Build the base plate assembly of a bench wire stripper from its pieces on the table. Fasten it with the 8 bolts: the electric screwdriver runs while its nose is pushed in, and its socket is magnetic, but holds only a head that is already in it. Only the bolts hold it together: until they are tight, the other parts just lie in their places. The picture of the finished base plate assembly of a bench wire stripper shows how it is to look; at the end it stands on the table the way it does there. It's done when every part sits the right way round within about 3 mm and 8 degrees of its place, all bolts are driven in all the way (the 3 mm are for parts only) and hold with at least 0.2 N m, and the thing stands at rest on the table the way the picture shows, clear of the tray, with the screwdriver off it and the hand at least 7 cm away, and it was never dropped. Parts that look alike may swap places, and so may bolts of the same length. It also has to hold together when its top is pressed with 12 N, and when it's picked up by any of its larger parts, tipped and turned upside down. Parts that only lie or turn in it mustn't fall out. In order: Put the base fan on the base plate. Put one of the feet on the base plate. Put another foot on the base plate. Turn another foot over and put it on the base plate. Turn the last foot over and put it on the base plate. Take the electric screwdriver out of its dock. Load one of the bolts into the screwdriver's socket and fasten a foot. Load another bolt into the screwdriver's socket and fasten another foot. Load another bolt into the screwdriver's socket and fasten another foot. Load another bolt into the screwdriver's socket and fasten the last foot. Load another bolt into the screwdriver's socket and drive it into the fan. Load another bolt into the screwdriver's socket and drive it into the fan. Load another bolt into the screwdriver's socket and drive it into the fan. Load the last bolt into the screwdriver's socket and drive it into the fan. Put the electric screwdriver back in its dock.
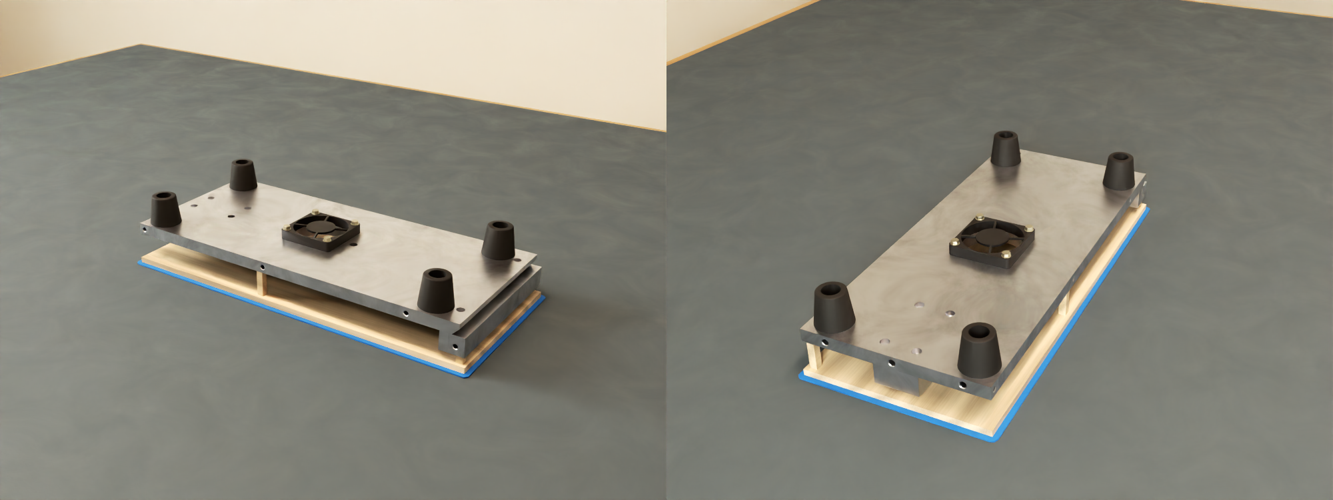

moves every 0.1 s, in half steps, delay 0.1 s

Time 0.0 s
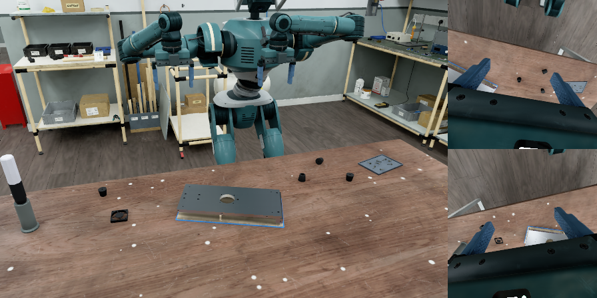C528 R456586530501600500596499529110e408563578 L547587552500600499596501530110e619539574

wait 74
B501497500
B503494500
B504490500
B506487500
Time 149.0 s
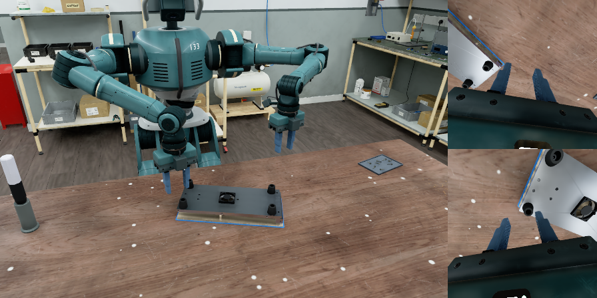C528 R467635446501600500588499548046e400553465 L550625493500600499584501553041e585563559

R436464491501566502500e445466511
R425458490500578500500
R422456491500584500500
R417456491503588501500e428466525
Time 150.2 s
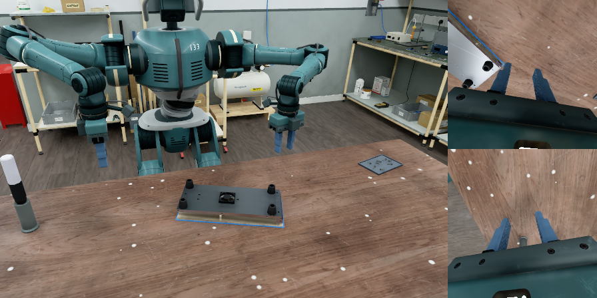C528 R419609441500600499533499406046e359539481 L550625493499600499584501553041e585563559

R413456492501590502500
R413454492501590502500
R415454489501590502500
R414454488500590500500
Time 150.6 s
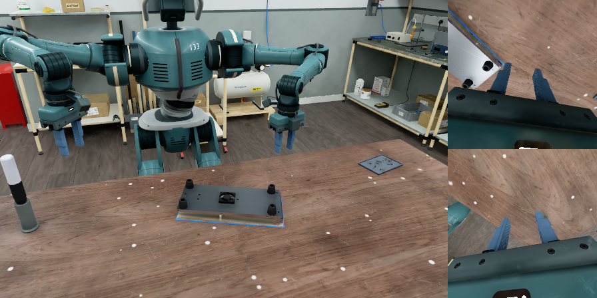C528 R401600439500600499469499405046e347541490 L550625493499600499584501553041e585563559

R412458488500590500500
R410472489501588502500
R410486489501584502500e477510526
R419494488501576502500
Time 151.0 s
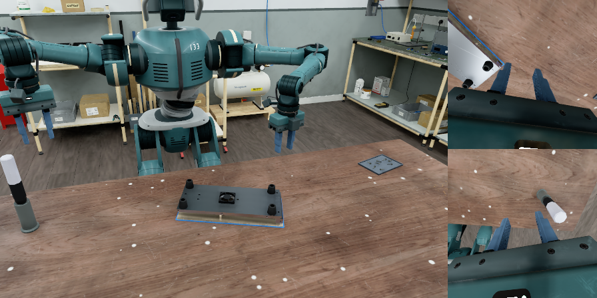C528 R383592437500600499417500444046e340544497 L550625493499600499584501553041e585563559

R430496491500566500500
R441500494500556500500
R454504494501544502500
R470514497501528502500
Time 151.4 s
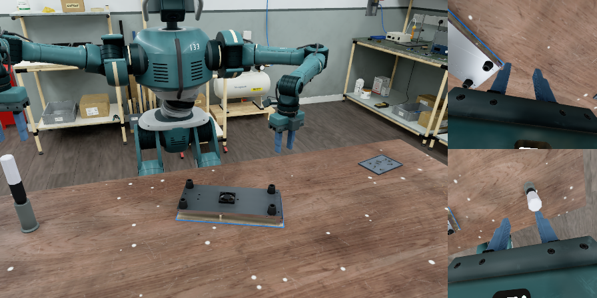C528 R367591435500600500400500495046e336547501 L550625493500600499584501553041e585563559

R483520499501516502500
R492514501
hold
hold
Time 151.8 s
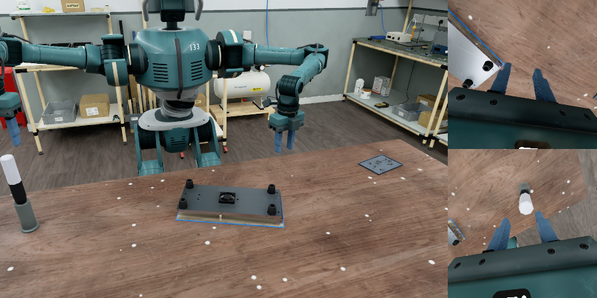C528 R364594435499600500400499506046e335549502 L550625493500600499584501553041e585563559

R502500499
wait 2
R500500500
hold
R498502501
R494518496499492498500
R489536493499484498500
R487552492500484500500e494526500
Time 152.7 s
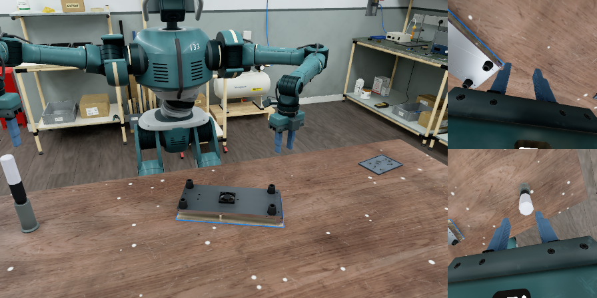C528 R364595434499600500400499503046e335549502 L550625493500600499584501553041e585563559

R489560493498490501500
R492566496
R497566497500498500500
R502562499
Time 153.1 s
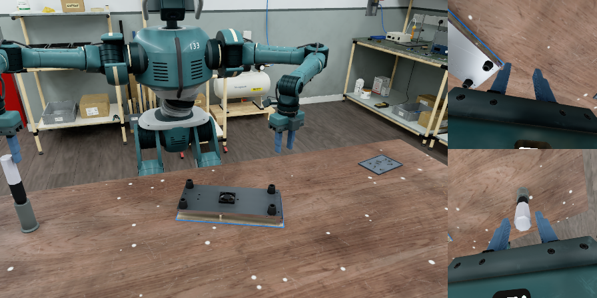C528 R361607433499600499400499495046e334554502 L550625493500600499585501553041e585563559

R503554501e498520501
R501542504
R501530502
R502514499
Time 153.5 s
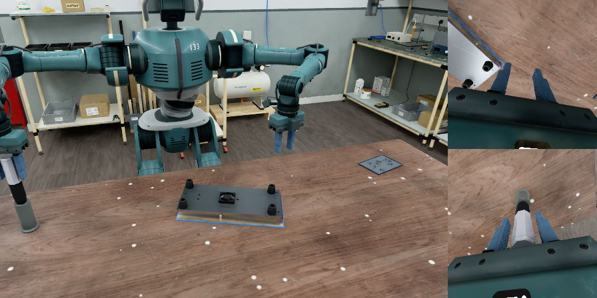C528 R362619433499600500400499495046e334557502 L550625493499600499584501553041e585563559

R500506500
hold
R500500500500500500460
R500500500500500500460
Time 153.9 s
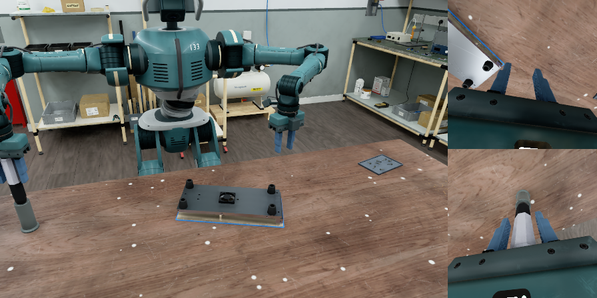C528 R362621433499600500400499495046e334558502 L550625493500600499585501553041e585563559

R500500500500500500460
R500500500500500500464
hold
hold
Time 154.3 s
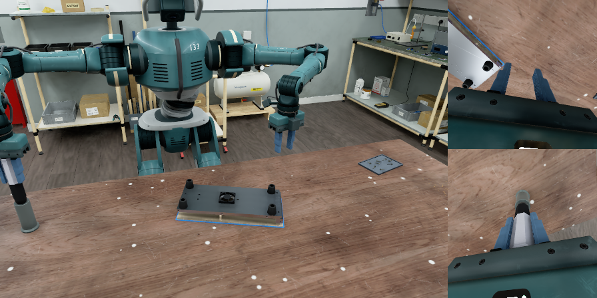C528 R361621433499600500400499495029e334558502 L550625493500600499584501553041e585563559

hold
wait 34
R501488502
R501472502
R501452504
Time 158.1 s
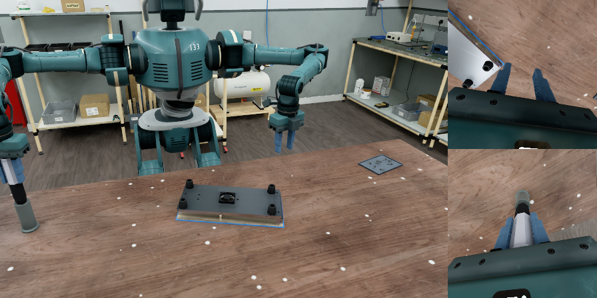C528 R361621433499600500400499495029e334558502 L550625493500600499584501553041e585563559

R501440504
R501430502
R501424502
R500418500
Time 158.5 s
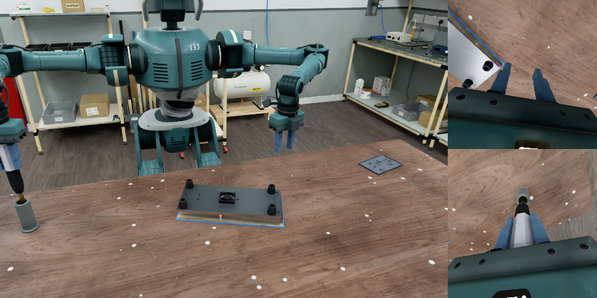C528 R362611434499600500400499495029e333556503 L550625493500600499584501553041e585563559

R502416499
R501418497
R501418496e513468489
R499434496
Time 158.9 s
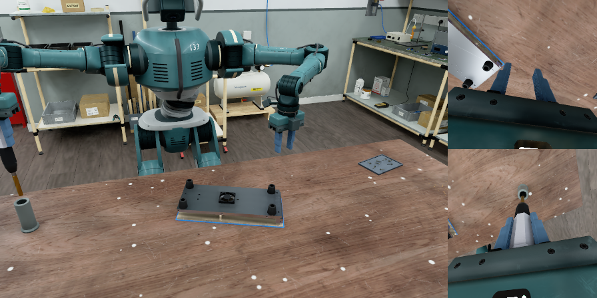C528 R362594434499600500400499495029e335552501 L550625493500600499584501553041e585563559

R499454498
R500476500
hold
R501496502
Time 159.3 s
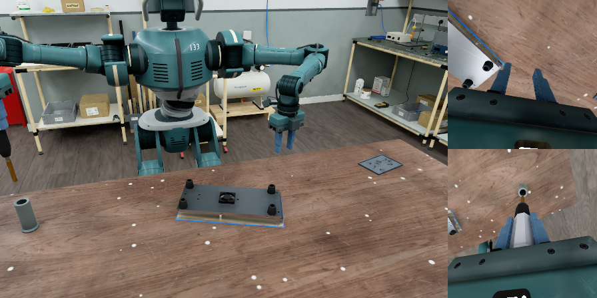C528 R362582433499600500400499495029e337548500 L550625493500600499584501553041e585563559

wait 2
R500498500
hold
B500501500
B500504500
B500507500
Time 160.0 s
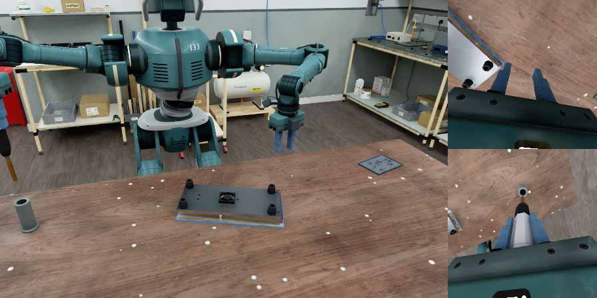C528 R362582433499600500400499495029e337548500 L550625493500600499584501553041e585563559

B500511500
B500515500
B500518500
B500521500
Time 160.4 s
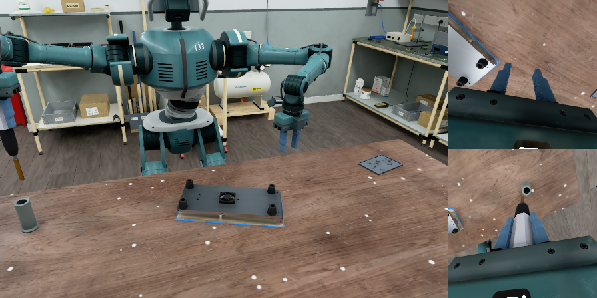C528 R367582435499600500400499495029e341548501 L555625494500600499584501553041e589563560

B500524500
B500527500
B501530500
B501533500
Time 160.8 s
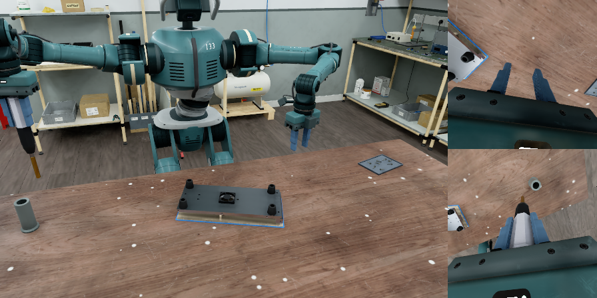C528 R377582438499600500400499495029e350548504 L565625497500600499584501553041e598563563

B500535500
B500536501
B500537501
B500538500
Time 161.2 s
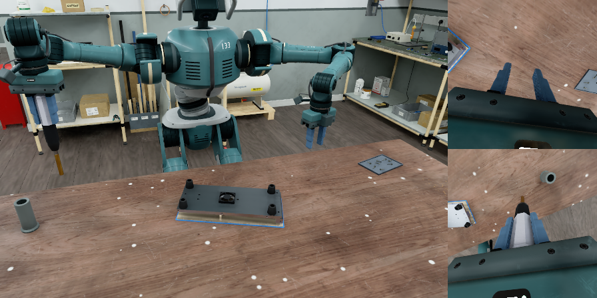C528 R389582442499600500400499495029e364548508 L577625501500600499584501554041e612563567

B500539500
B501540500
B501540500
B500540500
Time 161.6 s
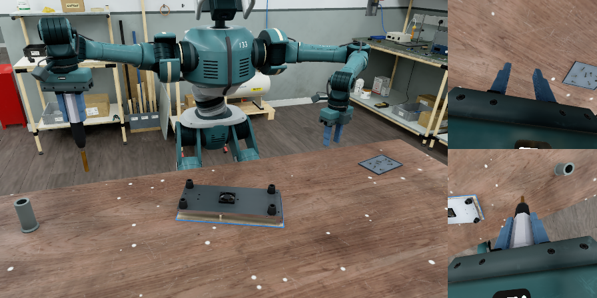C528 R407582447499600500400499495029e380548513 L595625506500600499584501554041e628563572

B500539500
B500538500
B500538500
B500535500
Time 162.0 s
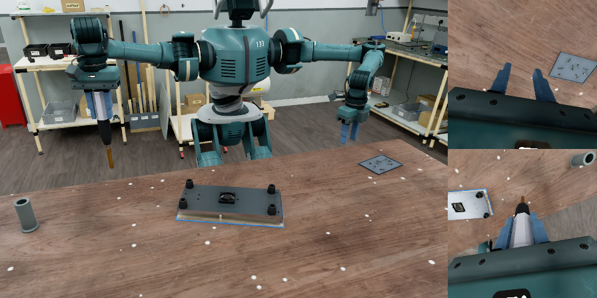C528 R423582452499600500400499495029e396548517 L611625511500600499584501554041e644563577

B500534500
B501531500
B501529501
B500526501
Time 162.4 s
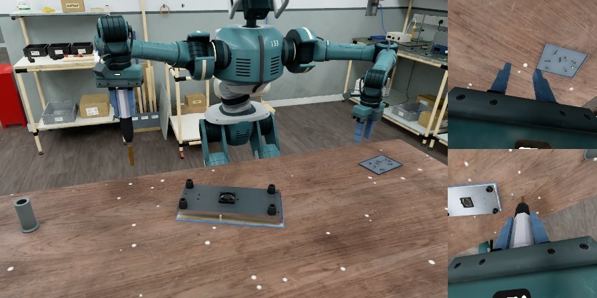C528 R436581456499600500400499495029e410548522 L624625515499600499584501554041e658563581

B500524500
B500520500
B500517500
B500513500
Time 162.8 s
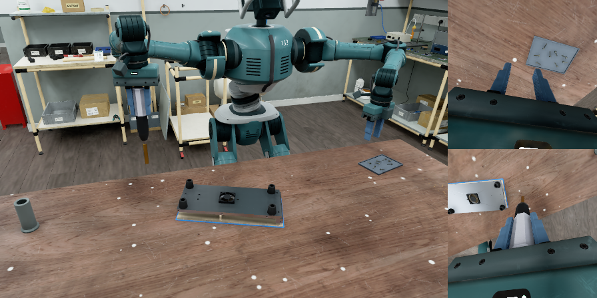C528 R446581458499600500400499495029e420548524 L634625518499600499584501554041e668563584

B500510500
B500506500
hold
hold
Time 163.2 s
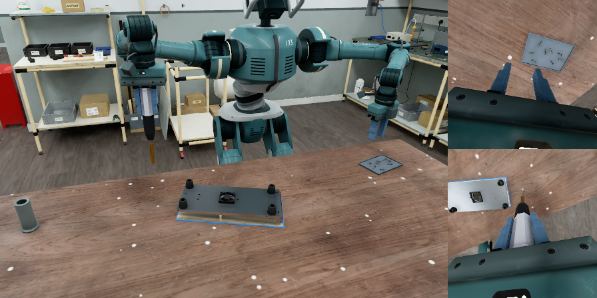C528 R449581459499600500400499495029e424548526 L637625519499600499584501554041e672563586

hold
hold
hold
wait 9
R505498503 L505502503500500500540
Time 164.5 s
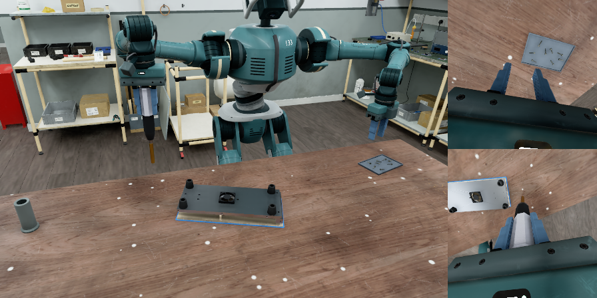C528 R449582459499600500400499495029e424548526 L637625519500600499584501554041e672563586

R524498509 L518510511500500500540
R545496517500502500500 L536520522500500500540
R568494522 L550532532500500500540
R586496527500502500500 L558542538500500500540
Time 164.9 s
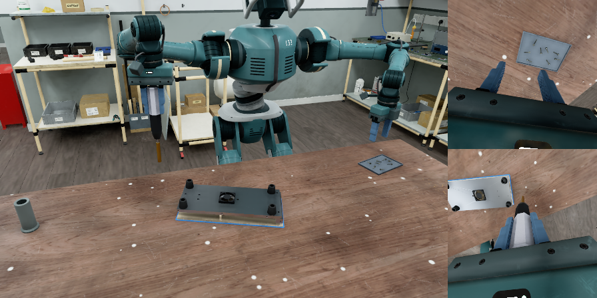C528 R455582462499600500400499496029e424548526 L642628522500600499584501554065e673564589

R600498529500502500500 L561546541500502500540
R605500532500504500500e523478480 L555546539500502500532
R603500532 L533540523
R603500532502504499500 L511534509
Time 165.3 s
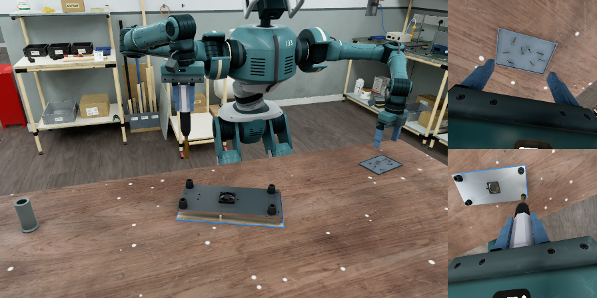C528 R476582468499600499400499498029e427545522 L654638530499600499585501553101e674567600

R601498528
R601498527500502500500e542466468 L500506500
R600496525500502500500
R600498525500504500500
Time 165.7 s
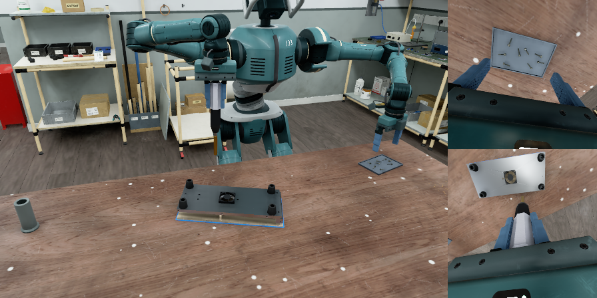C528 R495582473499600500400499499029e435539516 L654641530500600499585501553110e674568601

R601500527
R600496529499502498500e563468474
R598496532499504498500
R599496533
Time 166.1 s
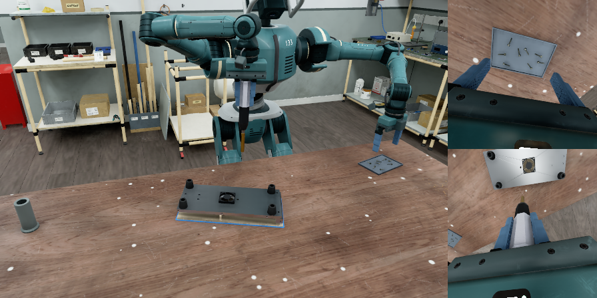C528 R519582480499600500400499502029e448533509 L654641530500600499585501553110e674567601

R600496531500502500500
R600498531500504500500
R601496528
R600496529500502500500e589478488
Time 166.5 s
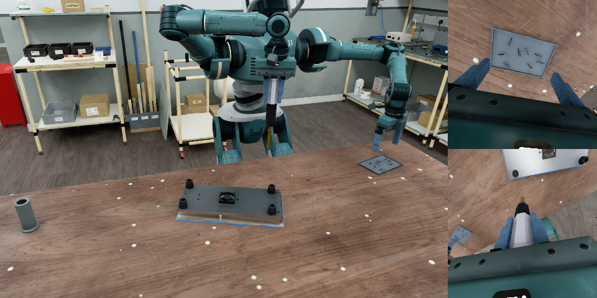C528 R540582487499600499400499504029e464528504 L654641530500600499585501553110e674568601

R590498526500502500500
R571500519
R544500513
R523498507
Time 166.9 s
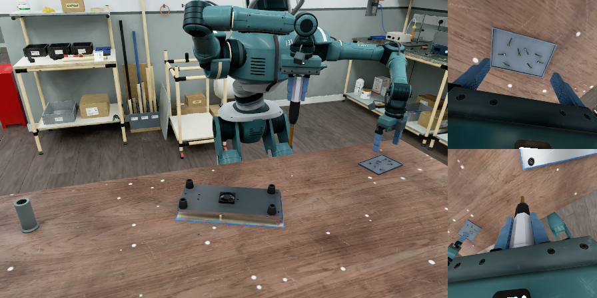C528 R556582491498600500400498505029e482525502 L654641530500600499585501553110e674567601

R508496504499502498500
hold
hold
R500498500
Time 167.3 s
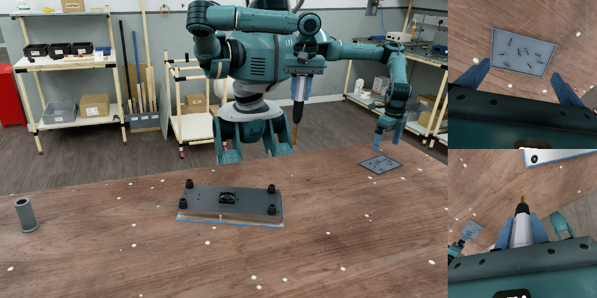C528 R559582492499600499400499506029e484524502 L654641530500600499585501553110e674567601

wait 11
L500500500500500500460
L500502500500494500460
L499502498500486500460
L501504497500476500460
L502506499500466500460
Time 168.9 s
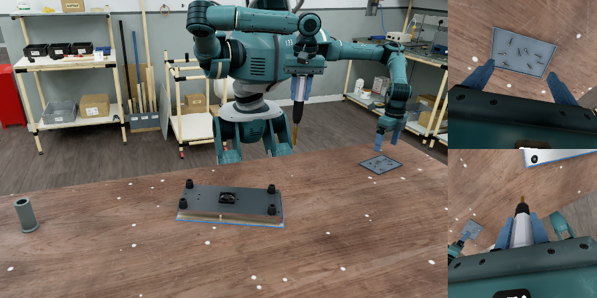C528 R559582492499600499400499506029e484524502 L654641530500600499582501557091e674568600

L503506501500452500460
L503506501500442500460
L504506499500432500460
L506510498500422500460
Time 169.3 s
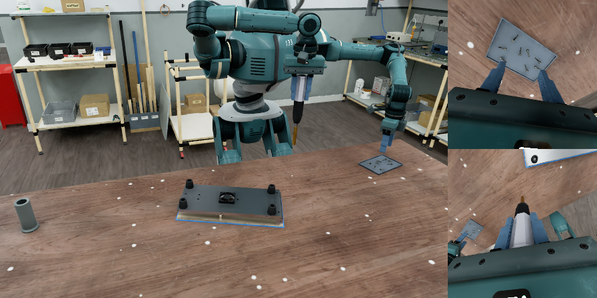C528 R559582492499600499400499506029e484524502 L654642530500600499560501580055e674568600

L506512500500416500463e501498496
L504512501500414500500
L504508499500414500500
L504510501500412500500
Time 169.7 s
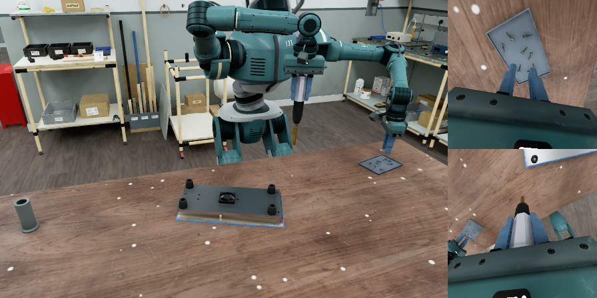C528 R559582492499600499400499506029e484525502 L656644529500600499513500599024e674568600

L506512498500412500500
L505510496500412500500
L503510497500414500500
L506510498498414501500
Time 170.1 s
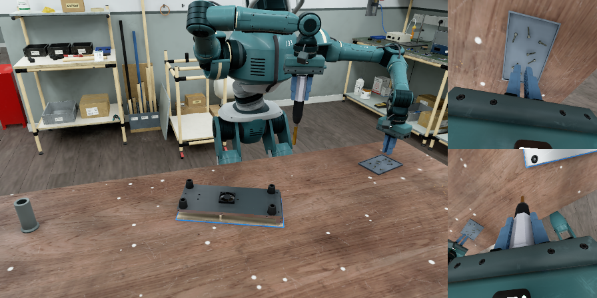C528 R559582492499600499400499506029e484525502 L658647528500600500444500583009e674569599

L506510500498412501500e500498500
L508510499500412500500
L506510498500412500500
L502512499500412500500
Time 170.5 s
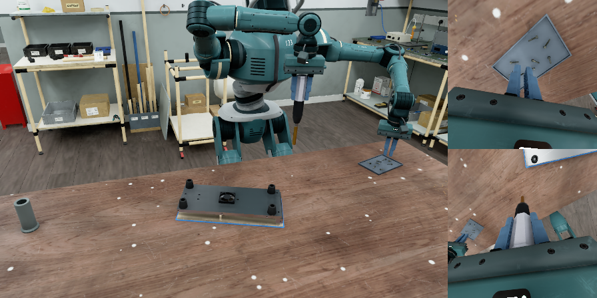C528 R559582492499600499400499506029e484524502 L660649528500600500405500533009e673570599

L504512501500412500500
L504510501500414500500
L506510498500414500500
L506508498500412500500
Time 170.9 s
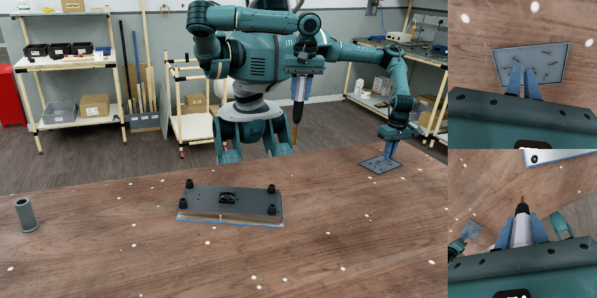C528 R559582492499600499400499506029e484524502 L661652528500600500405500470009e673571599

L506510500502414499500e501498496
L506508500500418500500
L504508499500426500500
L503508501500434500500
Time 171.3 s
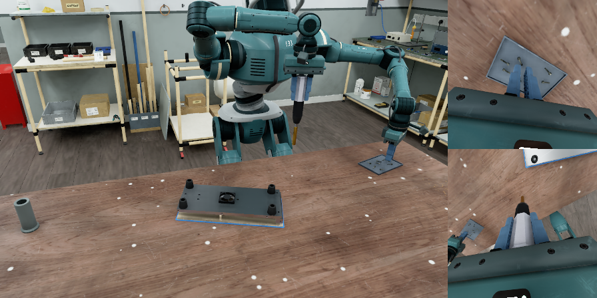C528 R559582492499600499400499506029e484525502 L663653528500600500440500420009e673571598

L503508501500444500500
L503504501500456500500
L503502501500470500500
L502502499500480500500
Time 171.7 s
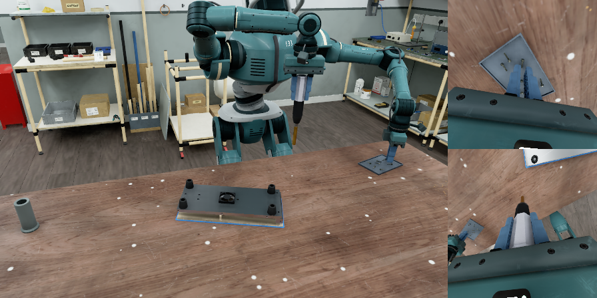C528 R559582492499600499400499506029e484525502 L663655529500600500478500403009e673572598

L502500499500488500500
L500500500
hold
hold
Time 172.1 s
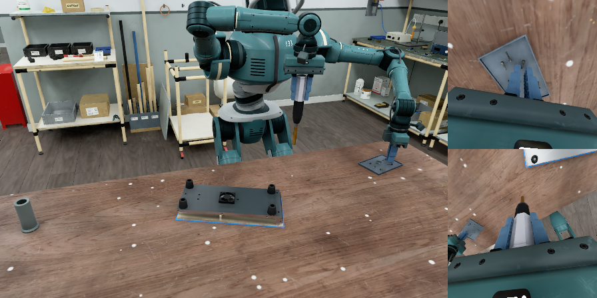C528 R559582492499600499400499506029e484525502 L663655529500600500488500401009e673572598

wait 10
L500500500500498500500
L498506501500494500500
L497510499500490500500
L497512499500488500500
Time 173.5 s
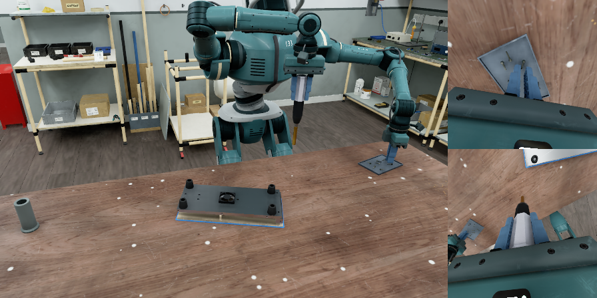C528 R559582492499600499400499506029e484525502 L663656529500600500490500400009e673572598

L497512499500490500500
L498512501
L500510500500498500500
L500506500
